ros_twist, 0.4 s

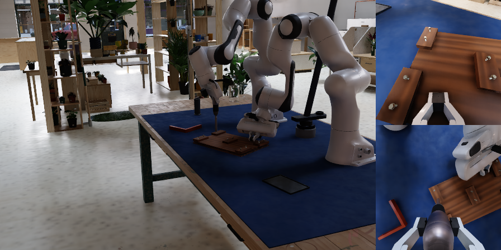R 429 -171 201, -38 0 -93, 0 100 0, 34. L 314 14 30, 65 49 -58, 60 -80 0, 0. Camera 1180 1678 610, -30 -92 -26, -95 32 -3

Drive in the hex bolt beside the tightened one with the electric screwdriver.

right_twist: {linear: {x: 0.000, y: 0.003, z: -0.003}, angular: {x: 0.00, y: 0.00, z: 0.00}}
right_gripper: {position: 0.000}
left_twist: {linear: {x: 0.000, y: 0.000, z: 0.000}, angular: {x: 0.00, y: 0.00, z: 0.00}}
left_gripper: {position: 0.000}
